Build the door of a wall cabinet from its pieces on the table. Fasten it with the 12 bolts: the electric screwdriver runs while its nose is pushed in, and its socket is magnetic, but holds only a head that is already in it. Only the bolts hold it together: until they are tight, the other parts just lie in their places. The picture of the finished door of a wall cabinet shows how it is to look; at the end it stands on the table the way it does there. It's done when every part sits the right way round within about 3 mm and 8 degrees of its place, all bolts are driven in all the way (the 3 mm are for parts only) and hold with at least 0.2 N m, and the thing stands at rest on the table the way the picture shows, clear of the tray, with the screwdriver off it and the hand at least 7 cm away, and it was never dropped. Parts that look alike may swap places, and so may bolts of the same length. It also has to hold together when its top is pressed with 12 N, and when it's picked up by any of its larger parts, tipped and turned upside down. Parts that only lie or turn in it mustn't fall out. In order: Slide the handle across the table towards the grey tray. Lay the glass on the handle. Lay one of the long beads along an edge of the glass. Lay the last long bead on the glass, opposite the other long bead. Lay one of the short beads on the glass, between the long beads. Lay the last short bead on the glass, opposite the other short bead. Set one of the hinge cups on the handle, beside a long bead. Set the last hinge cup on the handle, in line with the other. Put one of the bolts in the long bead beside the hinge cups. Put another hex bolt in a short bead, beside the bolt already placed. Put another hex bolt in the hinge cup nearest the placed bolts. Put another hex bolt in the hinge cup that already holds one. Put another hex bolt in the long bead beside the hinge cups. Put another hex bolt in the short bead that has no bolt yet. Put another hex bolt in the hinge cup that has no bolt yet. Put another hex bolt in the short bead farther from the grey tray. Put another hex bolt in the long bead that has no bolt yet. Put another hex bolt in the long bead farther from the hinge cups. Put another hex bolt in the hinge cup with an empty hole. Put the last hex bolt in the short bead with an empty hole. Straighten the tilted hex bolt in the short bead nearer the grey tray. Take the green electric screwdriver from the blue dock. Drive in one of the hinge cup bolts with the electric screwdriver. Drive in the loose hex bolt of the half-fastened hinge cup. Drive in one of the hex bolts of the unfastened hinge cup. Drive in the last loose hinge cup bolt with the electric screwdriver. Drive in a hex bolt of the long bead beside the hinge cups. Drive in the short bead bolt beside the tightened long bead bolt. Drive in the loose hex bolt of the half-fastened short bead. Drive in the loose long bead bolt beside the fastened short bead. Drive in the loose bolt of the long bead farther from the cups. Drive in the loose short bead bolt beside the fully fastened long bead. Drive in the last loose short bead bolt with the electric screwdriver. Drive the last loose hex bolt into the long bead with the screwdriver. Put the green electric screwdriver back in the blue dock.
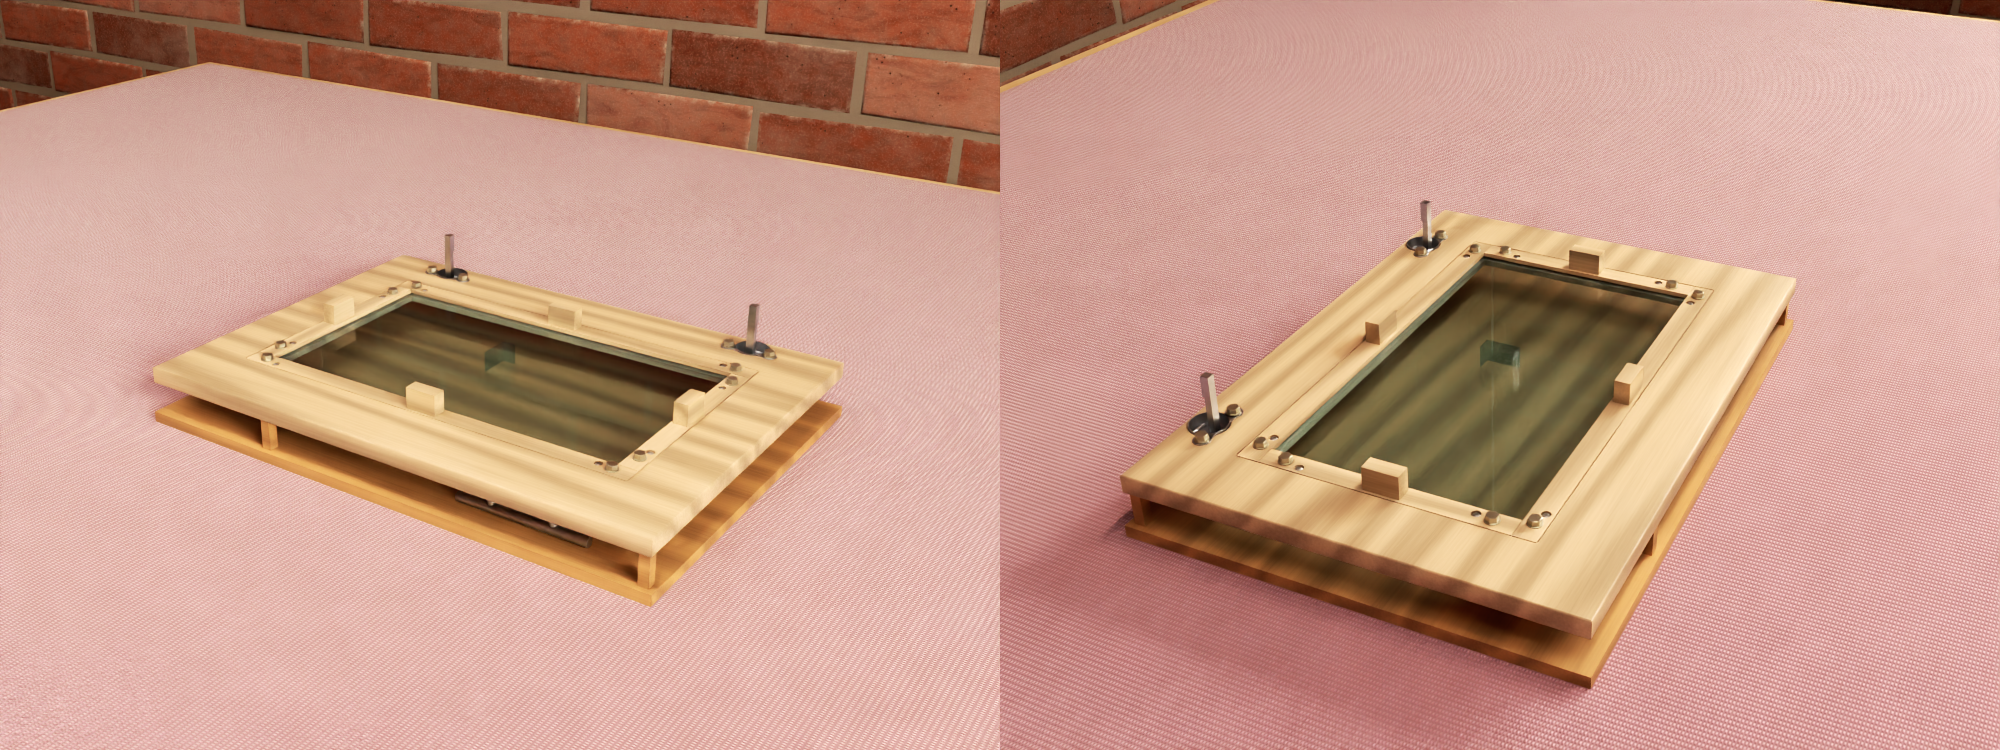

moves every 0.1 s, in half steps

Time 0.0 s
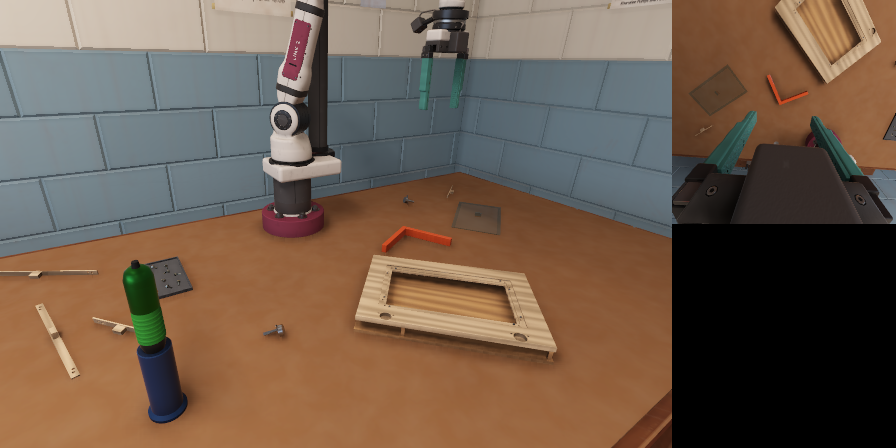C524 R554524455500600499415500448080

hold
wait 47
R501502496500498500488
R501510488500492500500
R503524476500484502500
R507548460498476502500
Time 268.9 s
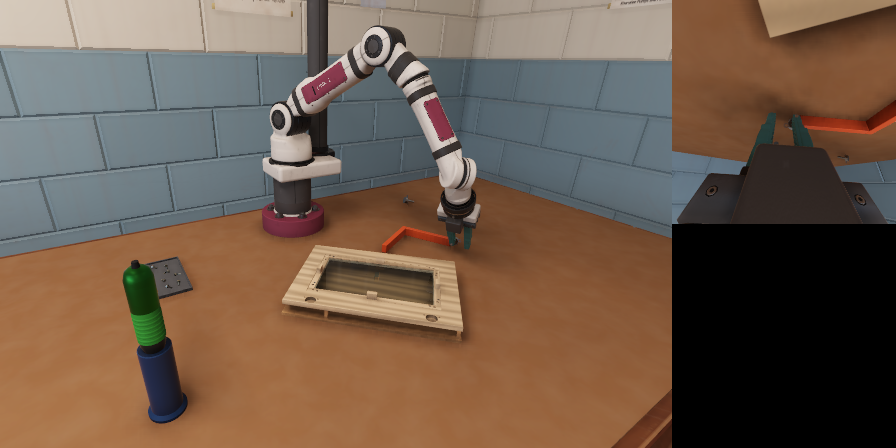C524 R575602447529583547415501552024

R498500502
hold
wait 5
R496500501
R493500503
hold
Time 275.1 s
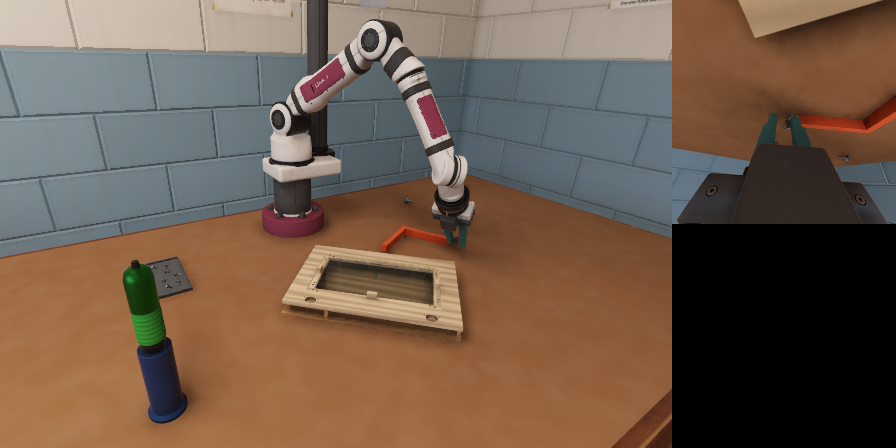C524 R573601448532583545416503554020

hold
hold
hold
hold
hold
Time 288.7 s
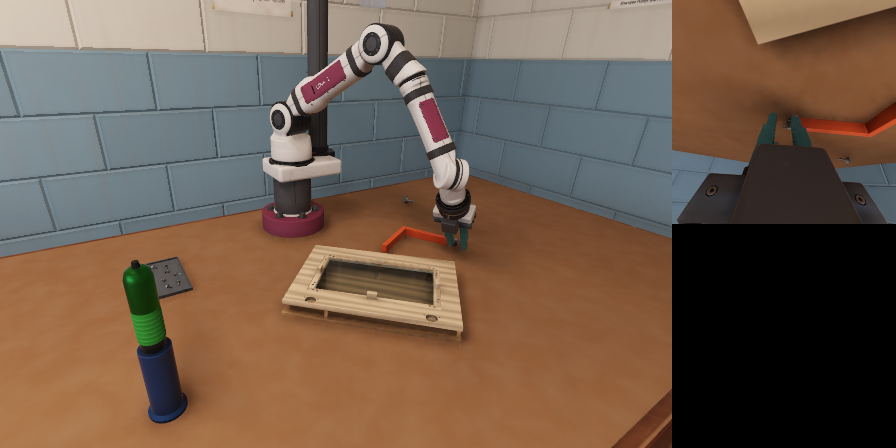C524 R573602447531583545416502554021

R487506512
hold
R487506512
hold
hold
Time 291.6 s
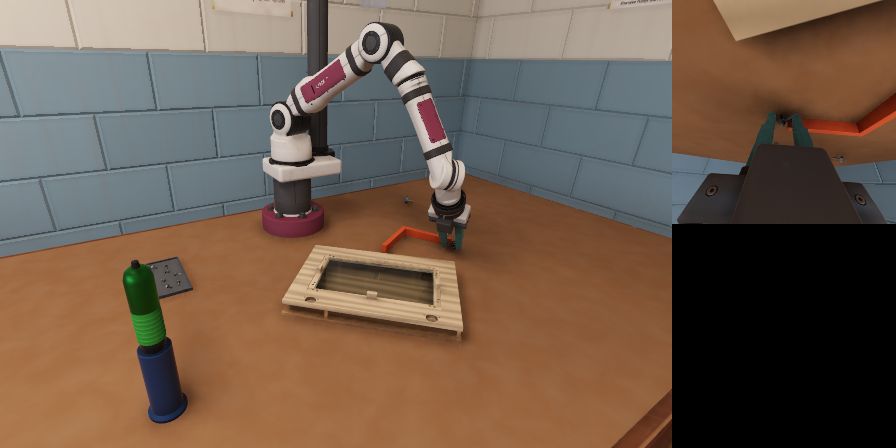C524 R570603449529583547415500552024

hold
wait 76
R500500500500500500526
R500498500
R500496502
hold
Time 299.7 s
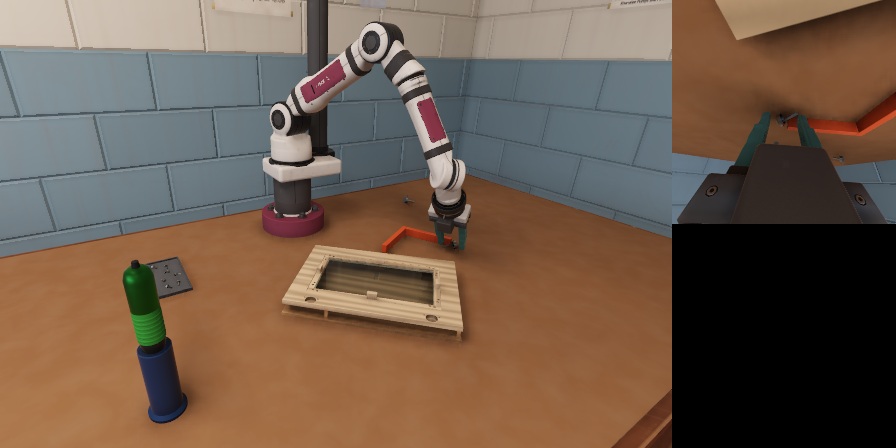C524 R570603449529583547414500552040

hold
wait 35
R500500502
R499502506
R500504508
R503508507
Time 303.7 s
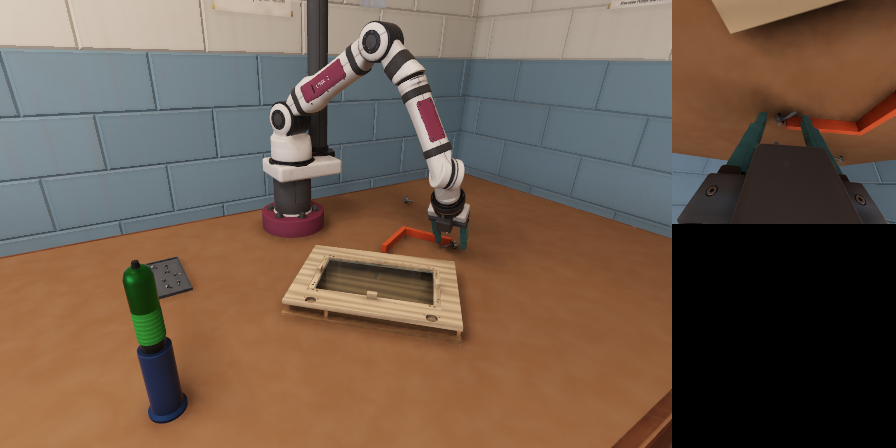C524 R570603451529583547414501552050

R501512504
R500512502
R502508500
R505502497
R505500497
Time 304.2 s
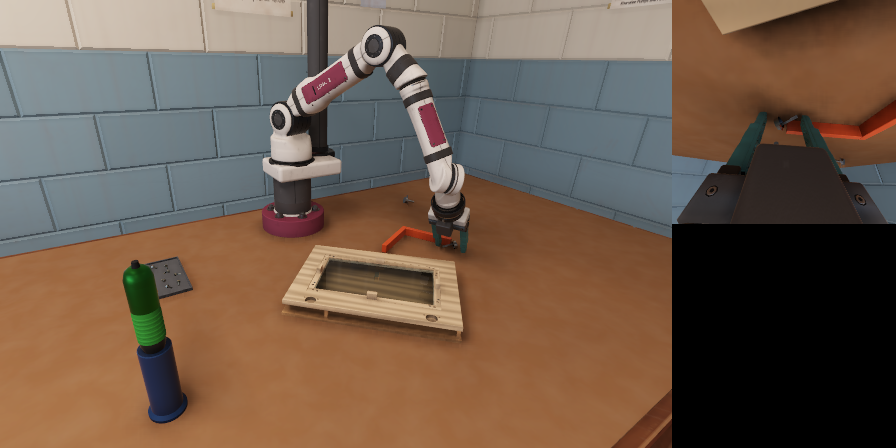C524 R571605451529583547414500552050

R503500495
R504500493
R506500491
R506500493
R504500491
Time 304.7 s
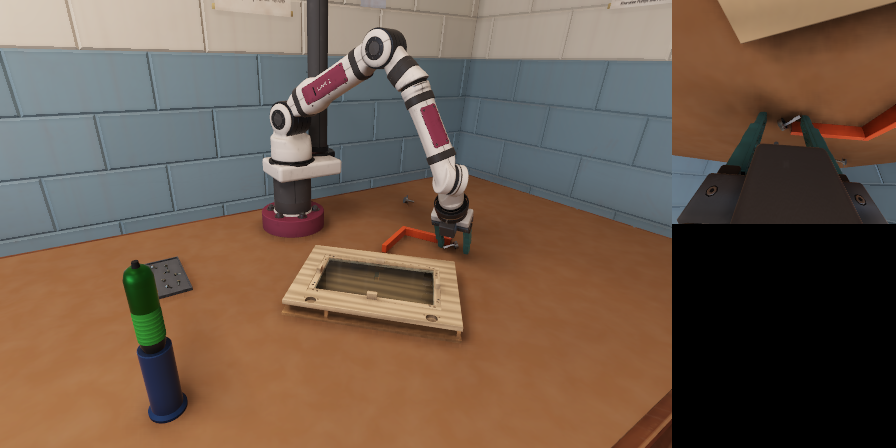C524 R572605449529583547414500552050

R504500491
R506500491
R508498492
R508500492
R506500491
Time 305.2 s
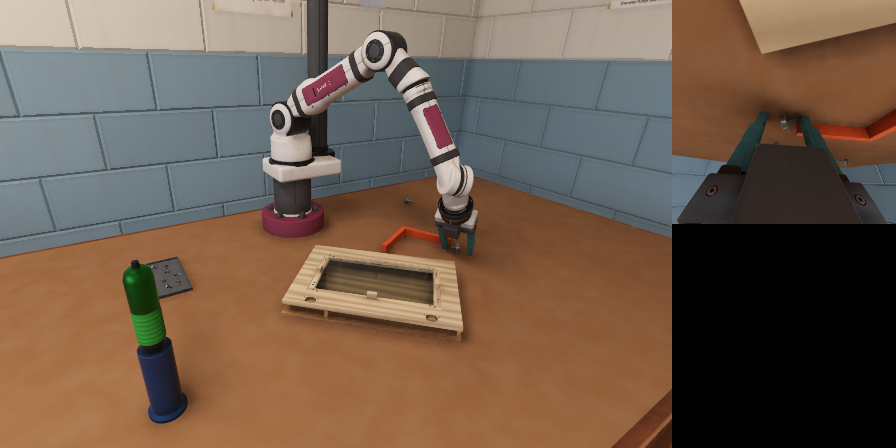C524 R574605447529583547414500552050

R506500493
R508500493
R508502493
R507500495
R505498497
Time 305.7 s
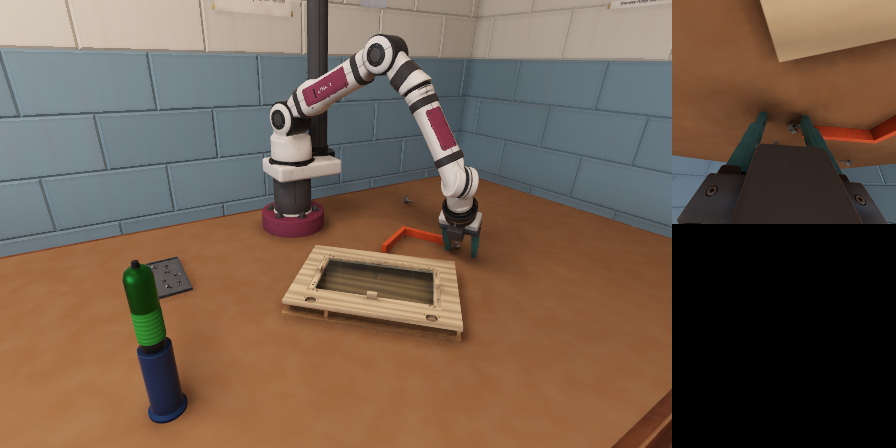C524 R575605445529583547414500552050

R505500497
R503500497
R498500498
R494498501
R491496502
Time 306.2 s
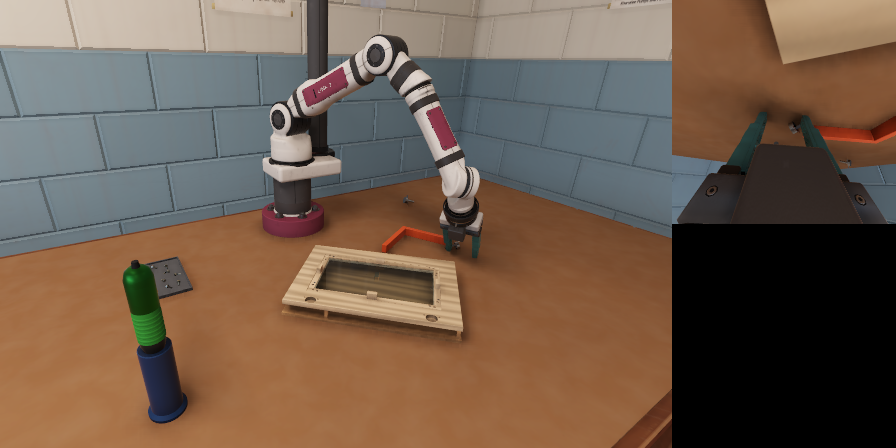C524 R575605445529583547415500552050

R489494504
R487490505
R485486505
R487482503
R489482504
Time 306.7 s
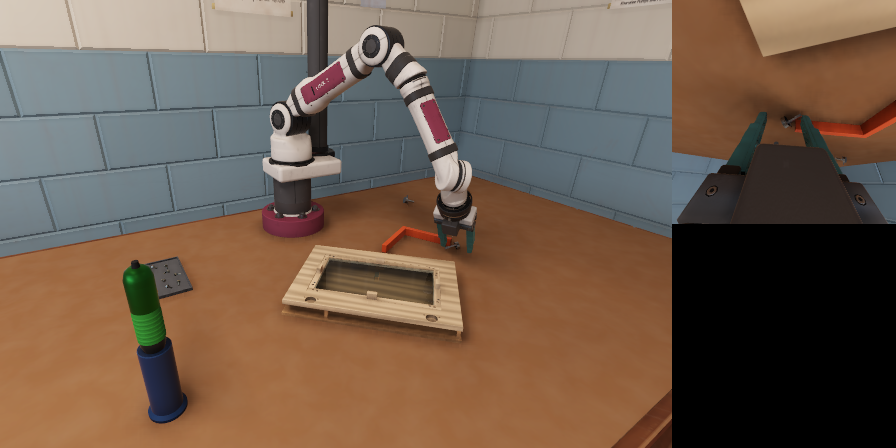C524 R572602446529583547415501552050

R494488501
hold
hold
hold
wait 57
R499502506
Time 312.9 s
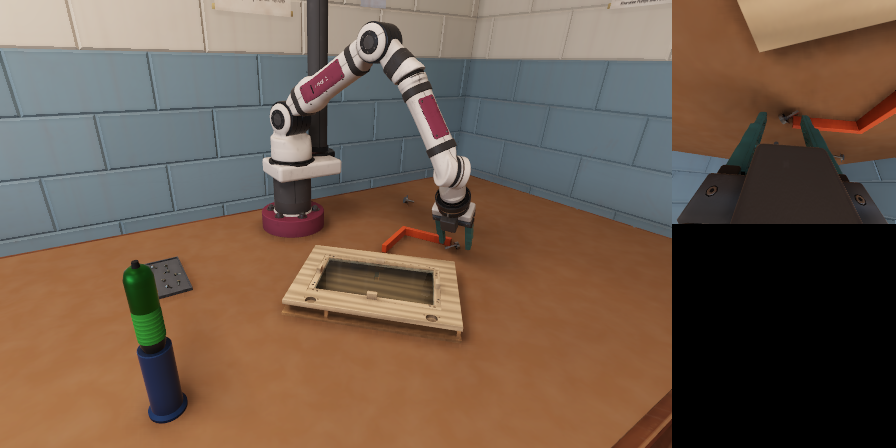C524 R571600446529583547414500552050

R497504512
R500508518
R504510519
R503512515
R502512511
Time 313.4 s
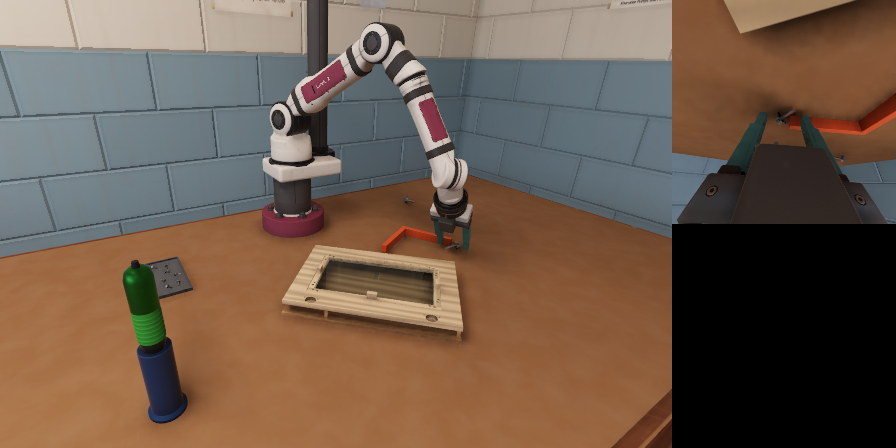C524 R572603450529583547415500552050

R501512506
R502512502
R502510500
R502504498
R505500497
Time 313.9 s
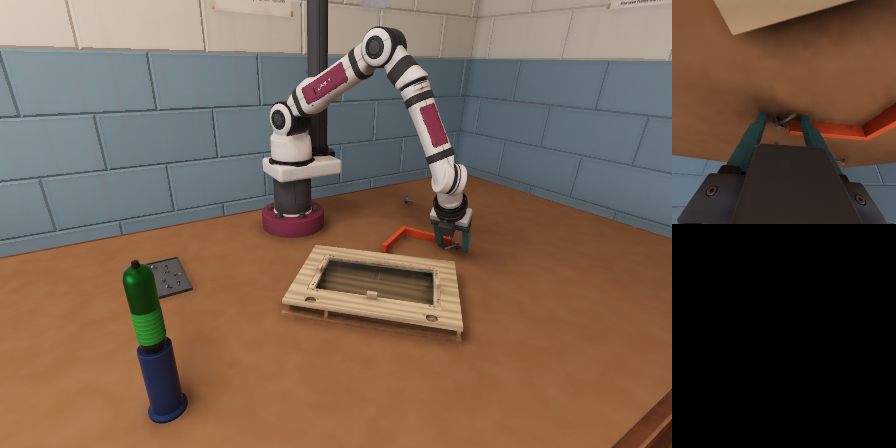C524 R572605450529583547414500552050

R505500497
R507500497
R509500496
R510500494
R510500494
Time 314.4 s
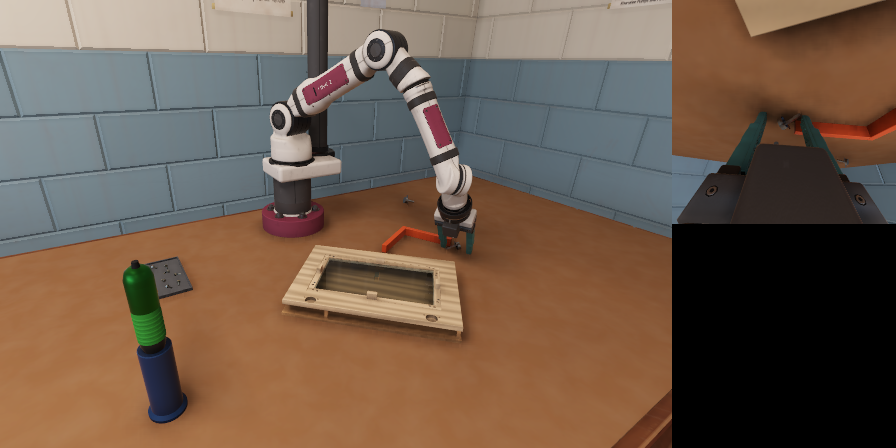C524 R574605449529583547414500552050

R510500494
R507500495
R507500497
R509500496
R509500496
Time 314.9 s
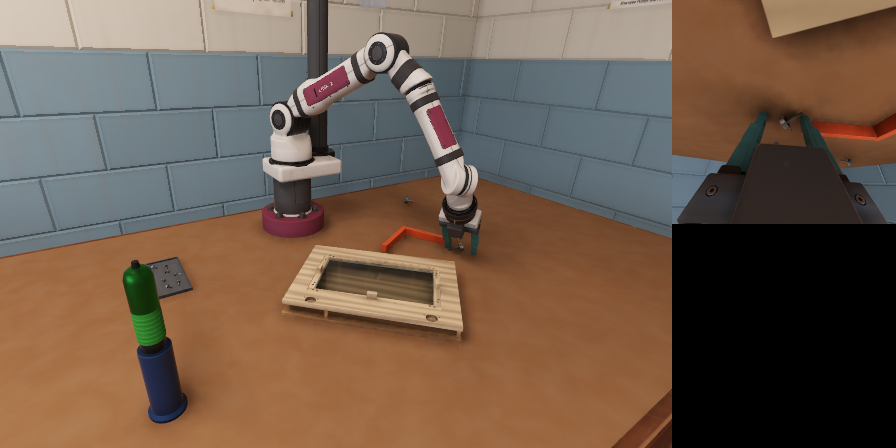C524 R576605448529583547414500552050

R507500495
R507500495
R507500495
R507500497
R504498499
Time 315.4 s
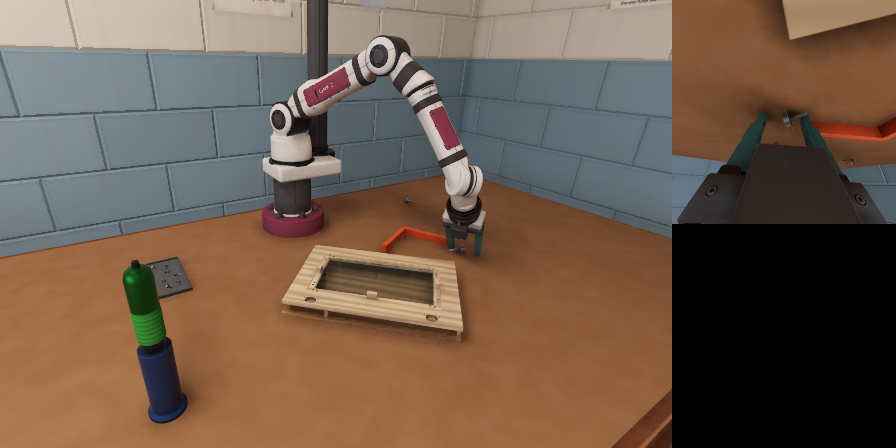C524 R578605447529583547414500552050

R500498500
R494498501
R489498502
R487494503
R485488503
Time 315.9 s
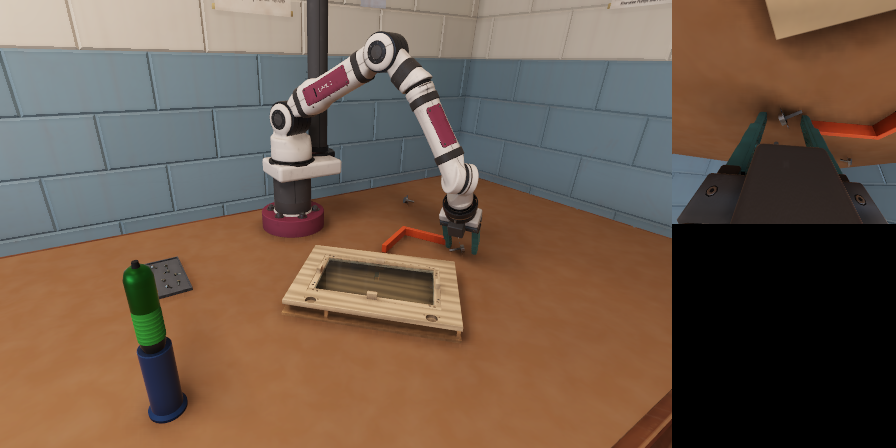C524 R576604448529583547415501552050

R486484499
R489482495
R489480494
R493484496
hold
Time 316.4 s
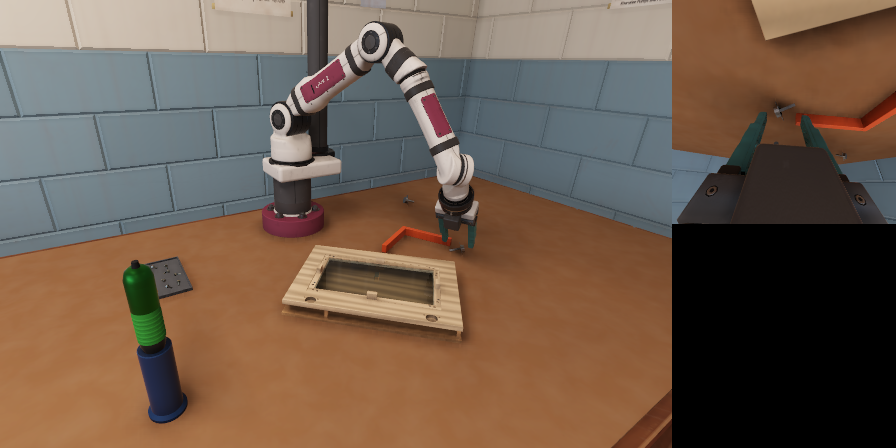C524 R573600447529583547415501552050

R500500500
hold
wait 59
R500492500
R500480500
R500472500502502498500
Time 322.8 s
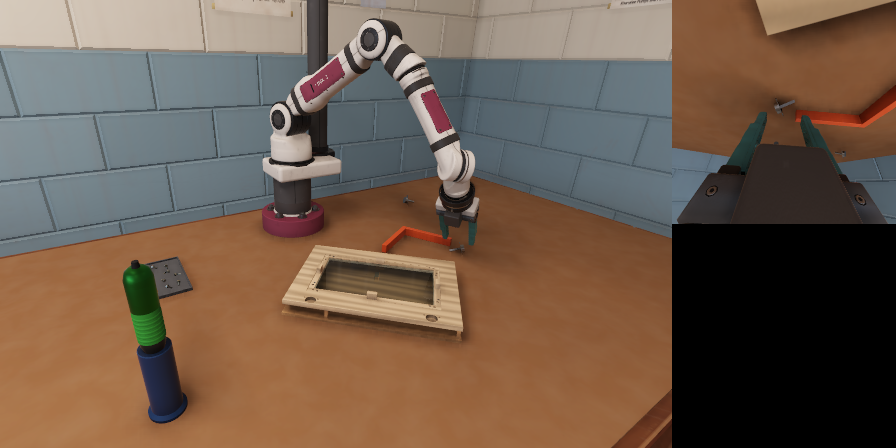C524 R573598447529583547415501552050

R500470500507506495466
R500474502512512492500
R498478500516516491500
R496482501521518490500
R496484501523522489500
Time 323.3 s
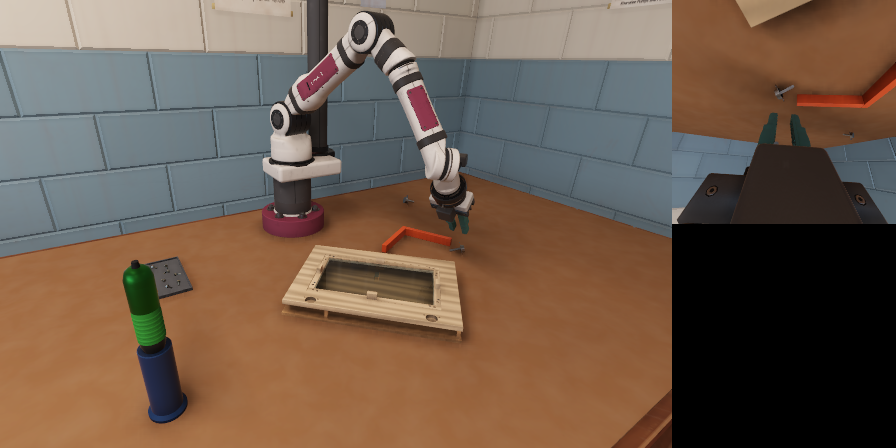C524 R573591447542574553422499563016

R496486501527528488500
R496488501530532486500
R494490501530538484500
R494492499532544483500
R494494499531548482500
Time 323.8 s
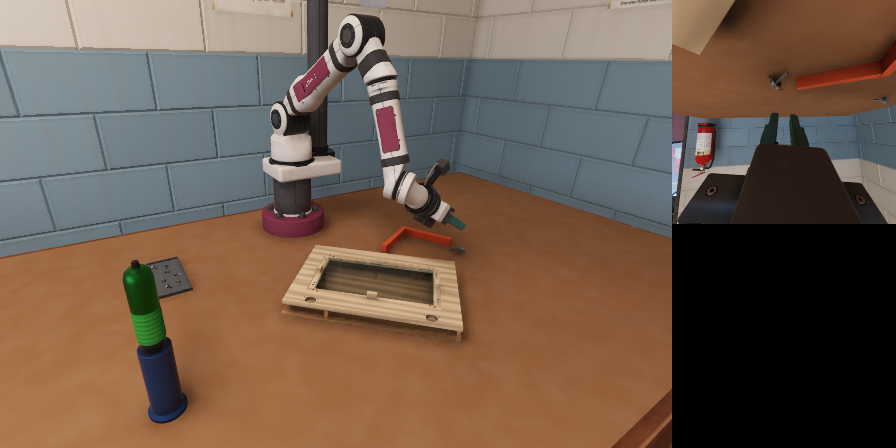C524 R571588447570551550447489584016

R494494501528552484500
R492498500519556488500
R490502500510558492500
R490510500494556499500
R489518502478550505500
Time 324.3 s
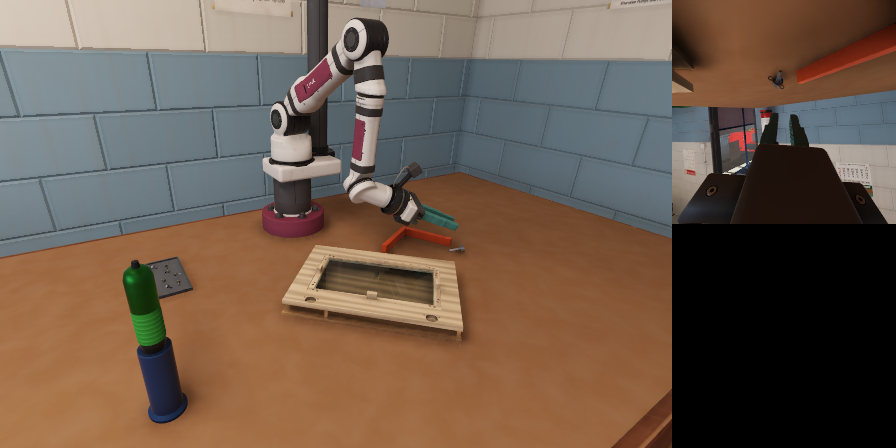C524 R569589448590541512494485599016

R496540499472538508500
R509566498474524509500
R516568500482512506500
R518552500
R515534499
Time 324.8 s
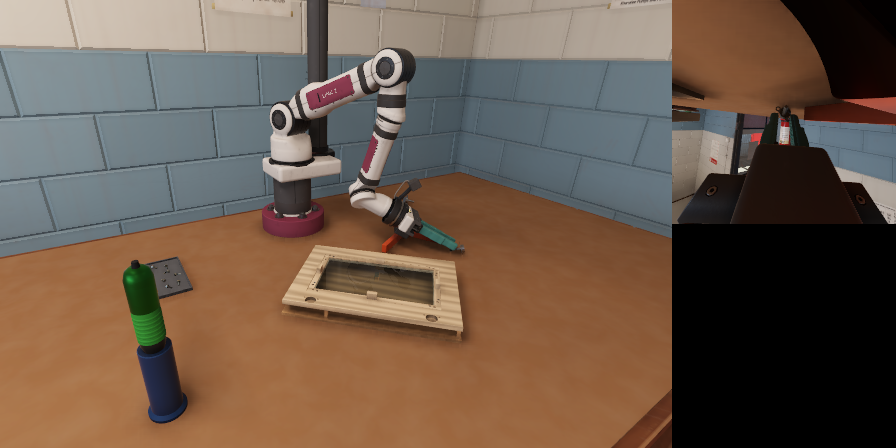C524 R572603448588546491510501600016

R508522500
R504512499
hold
hold
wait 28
R500500500500500500497
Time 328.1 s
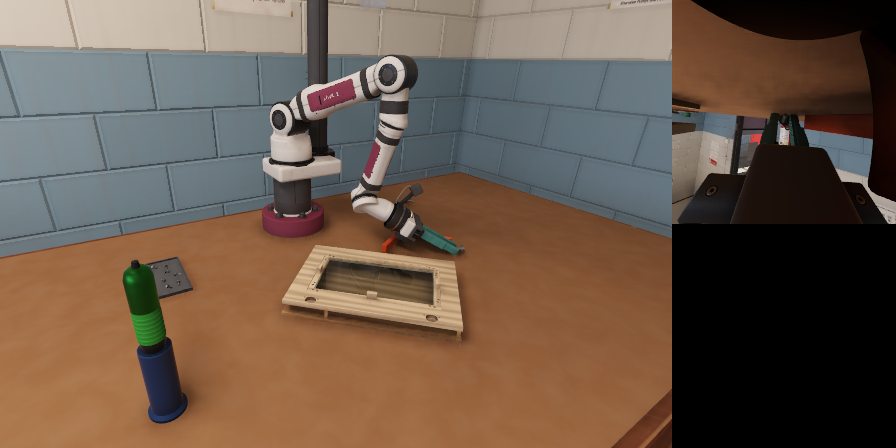C524 R573605447588546491510501600016

hold
hold
R500500500500500500497
hold
R500500500500500500497
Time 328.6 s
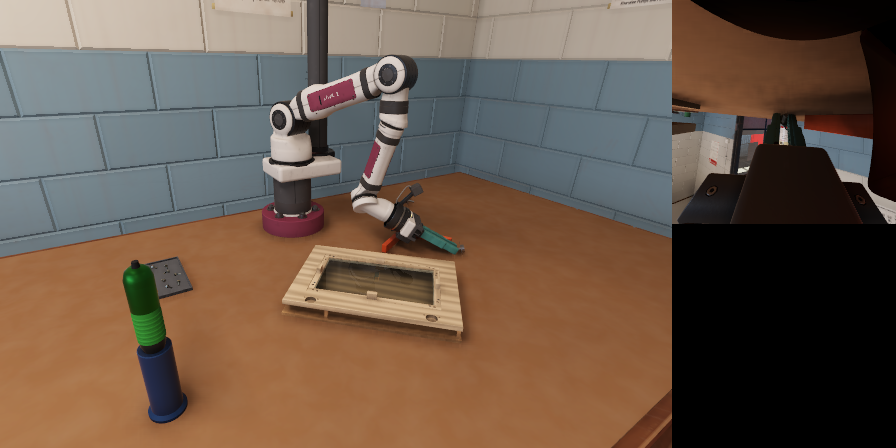C524 R573605447588546491510501600010

hold
hold
hold
hold
hold
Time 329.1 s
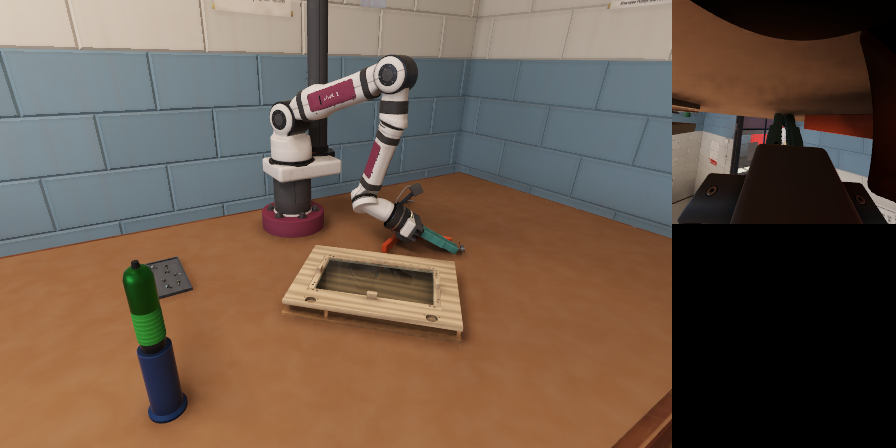C524 R573605447588546491509501600005

hold
hold
hold
hold
R500498500500500500497
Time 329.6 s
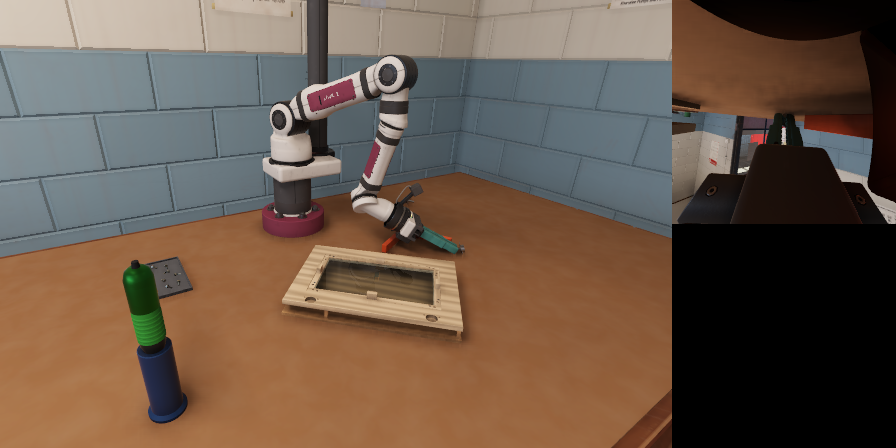C524 R573605447588546491510501600005

R500494500
R500490500
R500486502500500500504
R500484502
R500506498
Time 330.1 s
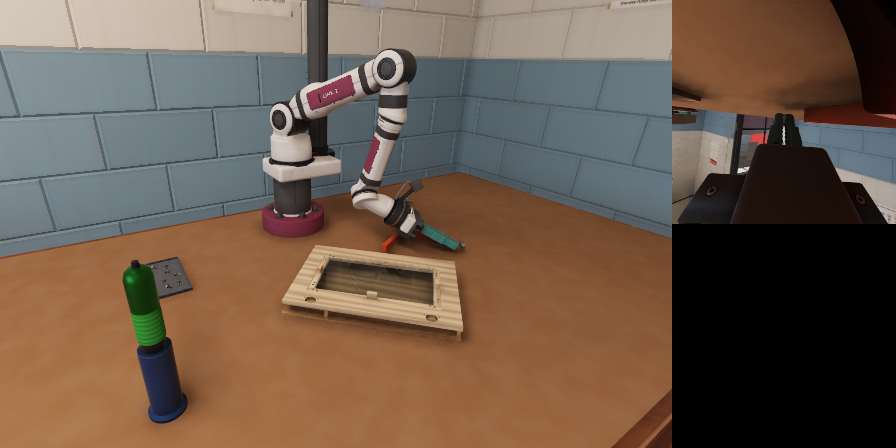C524 R573603448588546491509501600003

hold
hold
hold
hold
hold
R500496500
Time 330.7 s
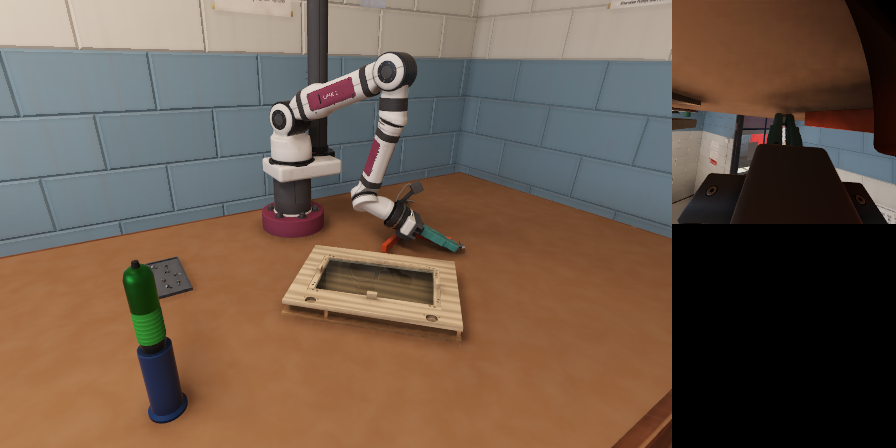C524 R573604447588546491509501600004

R500490500
R500484500
R500482500
R500486500
R500492500
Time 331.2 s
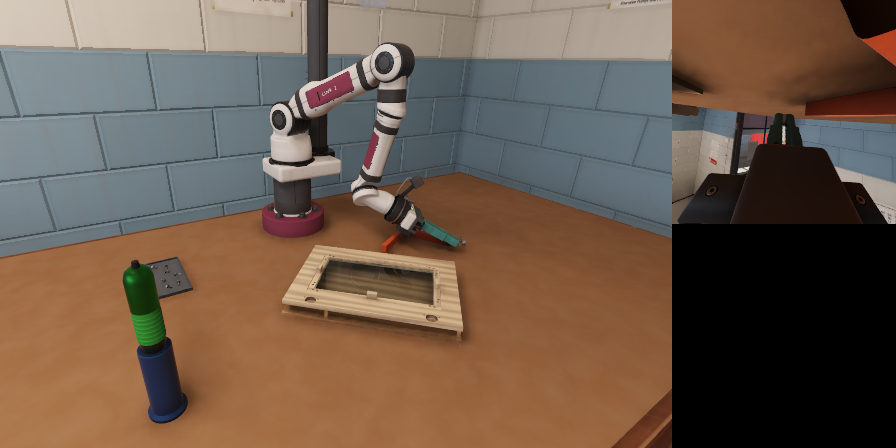C524 R573600447588546491510501600004

hold
hold
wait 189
R500504500
R500512500
R500518500
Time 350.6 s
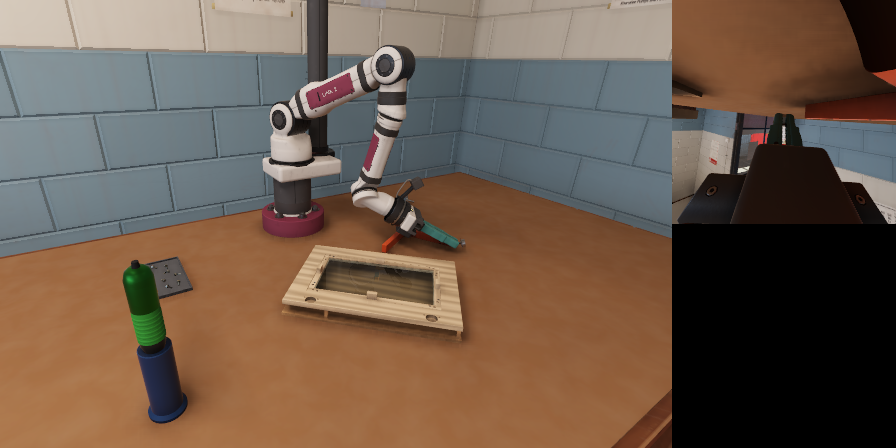C524 R573602447588546491509501600004

R500518500
R500514500
R500510500
hold
R500502502
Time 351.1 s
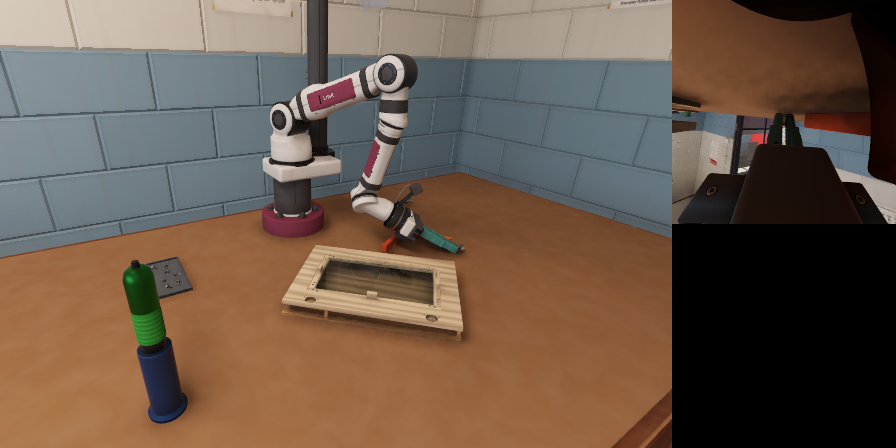C524 R573605447588546491509501600004

hold
R500502500
hold
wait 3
R500498500500500500508
hold
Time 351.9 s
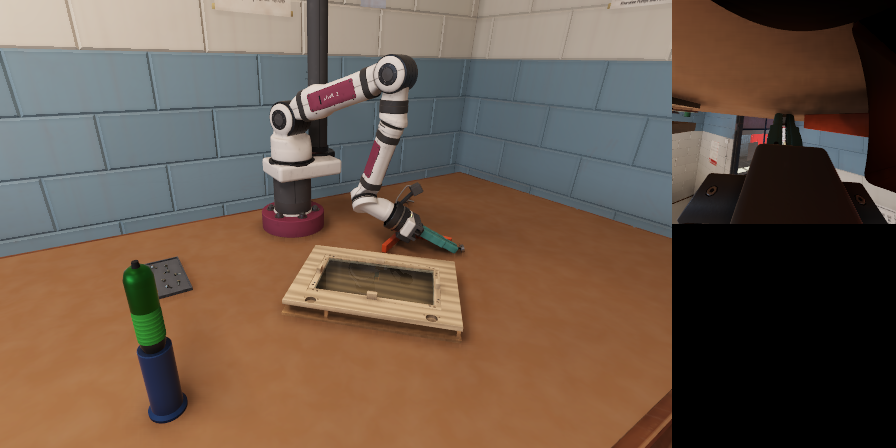C524 R573605448588546491509501600004

R500500500
hold
hold
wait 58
R500500500500500500488
hold
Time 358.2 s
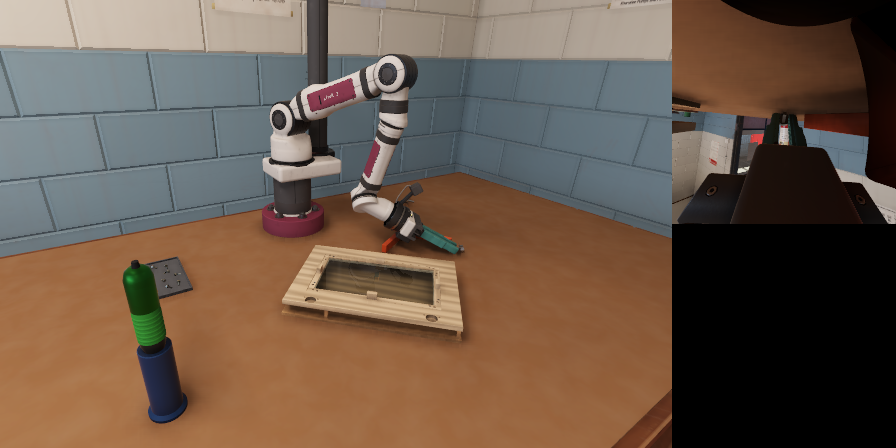C524 R573605448588546491509501600010

hold
hold
hold
hold
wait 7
R500492500
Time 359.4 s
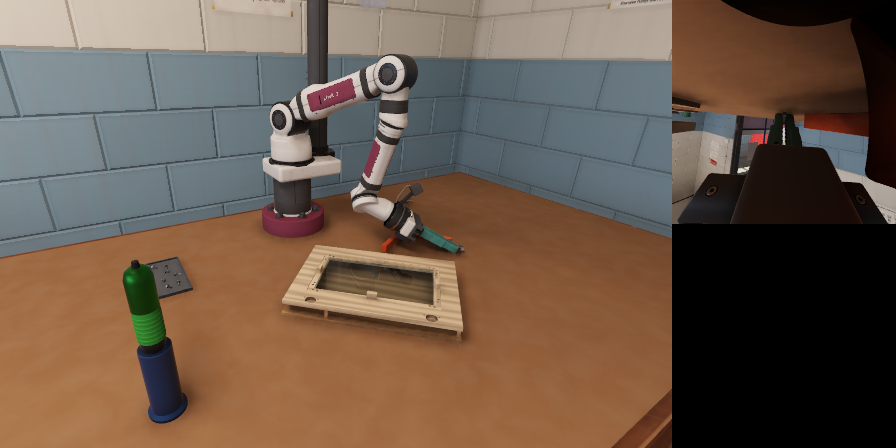C524 R573605448588546491509501600003

R500474500
R496460489509498498500
R493454468524494491500
R486458450534488487500
R481470438532478486500
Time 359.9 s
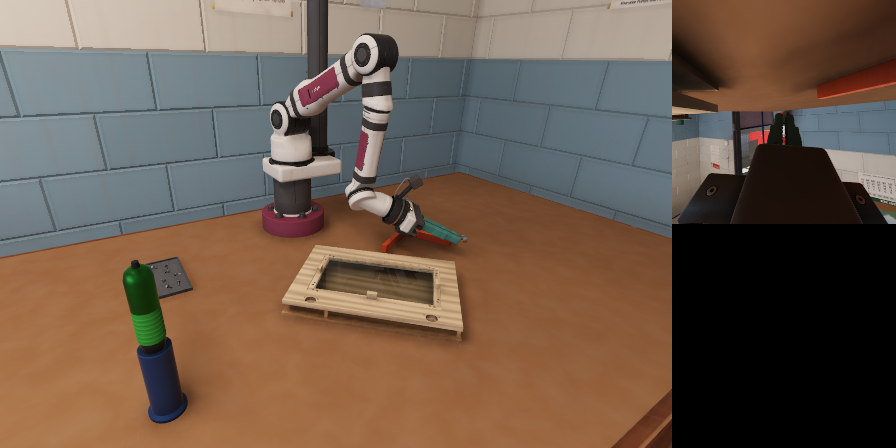C524 R570594440591541505503483599003

R478480434520468492500
R477486436504460499500
R478488440490454508500
R477490444480452516500
R479492446471454522500
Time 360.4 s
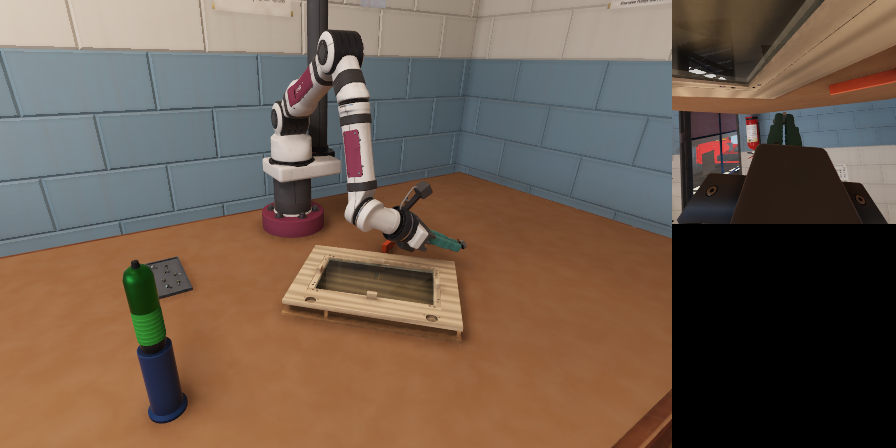C524 R564591423580547537466485593003

R482492453466458525500
R483494457463462529500
R485492458460464532500
R486492460460468534500
R484492462460470534500
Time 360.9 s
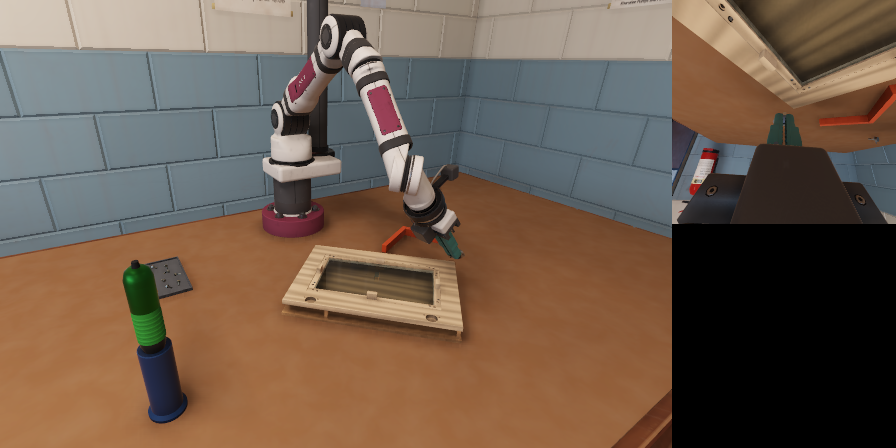C524 R559589411549579537439501579003

R484494462458472534500
R484494462457474536500
R482494461457476538500
R480496461455478537500
R478498458453480535500
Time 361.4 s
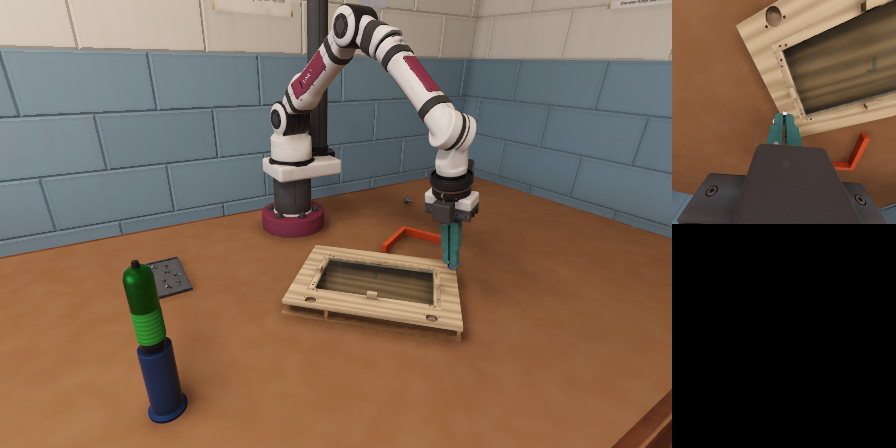C524 R554587400517598512423505564003

R477496456453478535500
R475496454452478532500
R475498454452478532500
R472498451452474531500
R468498448452472531500
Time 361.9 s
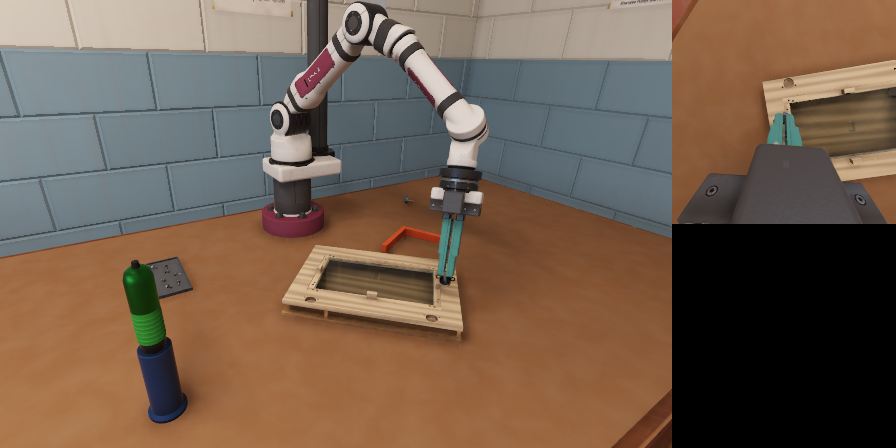C524 R546585385489593465409505542003

R467502446453472527500
R465508445458470522500
R471518457470474516500
R482530480483484511500
R493534494493492505500
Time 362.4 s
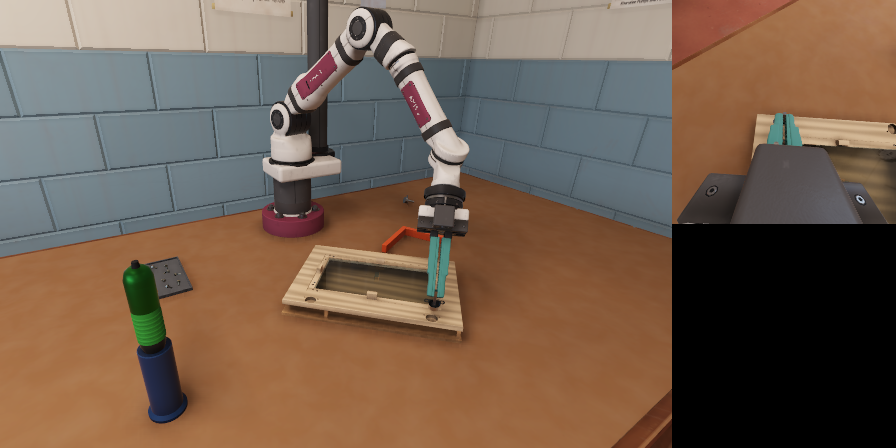C524 R540589373486578439403500522003

R498528502
R500518502
hold
R500504502
hold
hold
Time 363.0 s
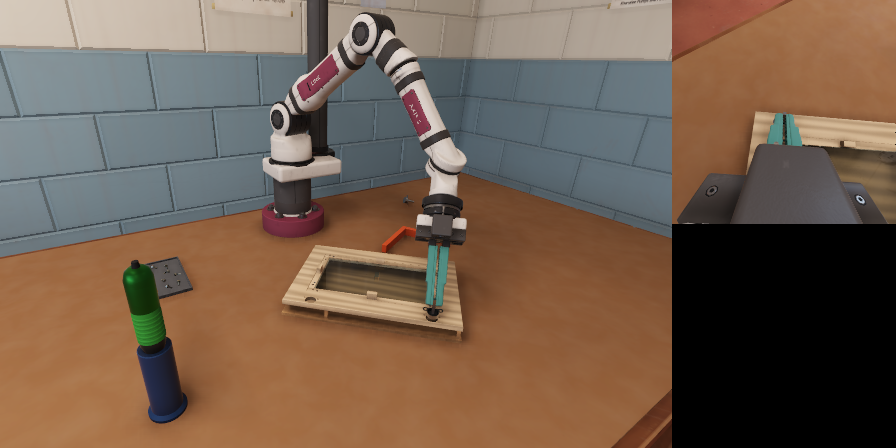C524 R540592374486578439402500522003

hold
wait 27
R500504498
R498508498
hold
R500504500
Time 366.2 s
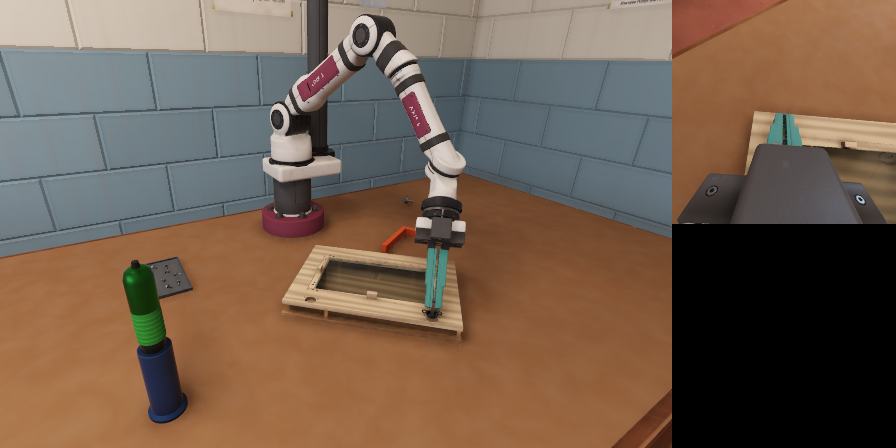C524 R540593373486578439402500522003

R502504498
hold
R500502498498500502500
R500502500493500503500
R500502502485500503500
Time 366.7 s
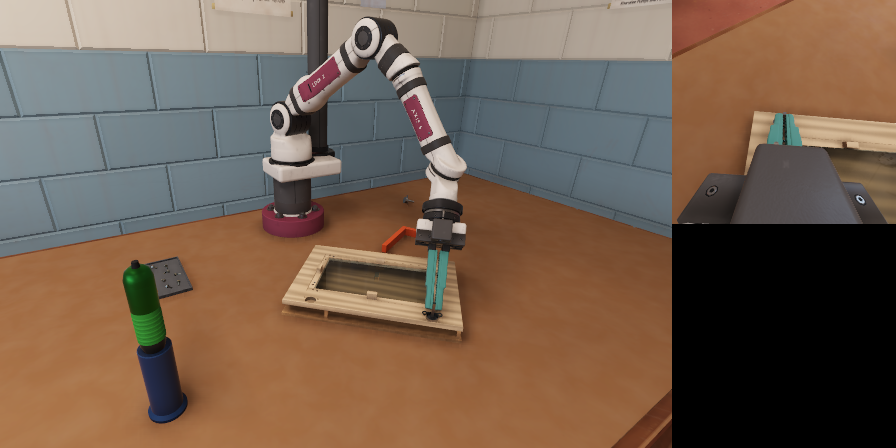C524 R540594373485575436402499522003

R500504502481500504500
R500506502483500504500
R500506502487500503500
R500508500494500501500
R500506500
